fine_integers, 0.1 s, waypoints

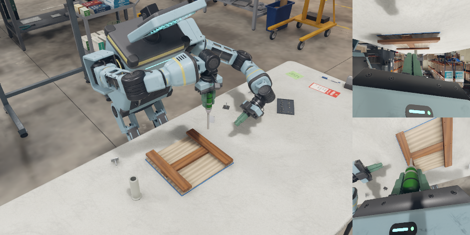R 479 25 312, 0 0 -100, -12 -99 0, 31. L 494 208 113, -11 -85 -51, 95 -24 20, 2. Base. Camera 1340 -779 1122, -65 47 -60, 61 79 -4
47908,2523,31228,-31311,1901,67,3112,49380,20843,11323,18347,12652,-8533,158,0,0,0

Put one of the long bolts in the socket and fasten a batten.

47905,2499,31304,-31317,1893,66,42,48596,11130,12552,15613,12491,-10798,0,-1,-27,1
